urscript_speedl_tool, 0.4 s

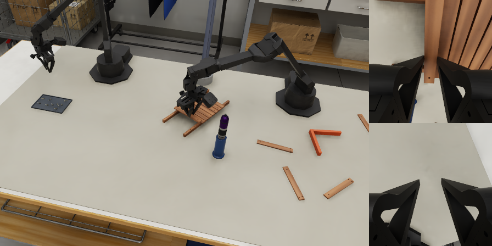R -634 845 1253, 0 100 0, -66 0 75, 36. L 65 841 945, 3 100 -3, 67 0 74, 20. Camera 887, 3 69 73, 100 -4 0

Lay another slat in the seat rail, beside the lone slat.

speedl(in_tool([-0.001, 0.000, 0.001, 0.00, 0.00, 0.00]), a=5) # right
rq_move(118) # right
speedl(in_tool([0.000, -0.003, 0.006, 0.00, 0.00, 0.01]), a=5) # left
rq_move(197) # left
